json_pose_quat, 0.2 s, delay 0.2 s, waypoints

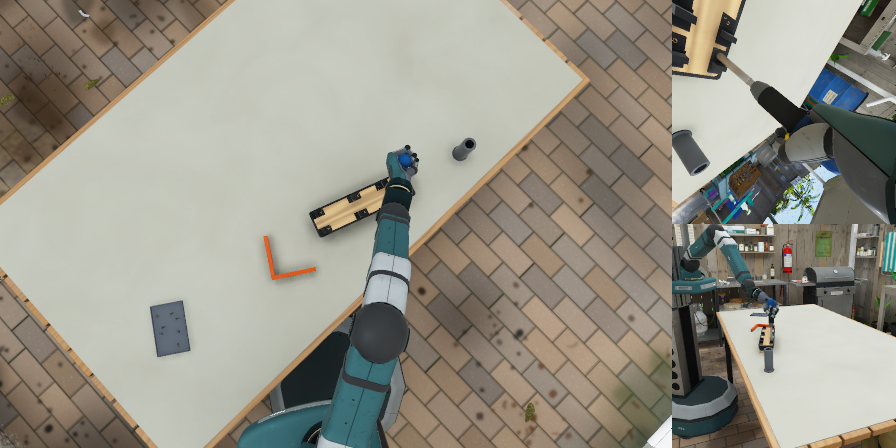R 694 -373 213, 37 -88 -31, 82 47 -32, 0, tips 36 62 103, 19 35 71, 5 35 70. Base. Camera 432 -86 1386, 11 -3 -99, -22 -98 1
{"arm": {"position": [0.694, -0.373, 0.213], "rotation": [0.429, 0.322, 0.741, -0.404], "gripper": 0.000, "thumb": [0.036, 0.062, 0.103], "index": [0.019, 0.035, 0.071], "middle": [0.005, 0.035, 0.070]}, "base": [0.000, 0.000, 0.000]}

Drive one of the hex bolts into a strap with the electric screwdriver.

{"arm": {"position": [0.693, -0.375, 0.207], "rotation": [0.429, 0.321, 0.741, -0.405], "thumb": [0.034, 0.066, 0.101], "index": [0.022, 0.045, 0.057], "middle": [0.006, 0.044, 0.053]}, "base": [0.000, 0.000, 0.001]}
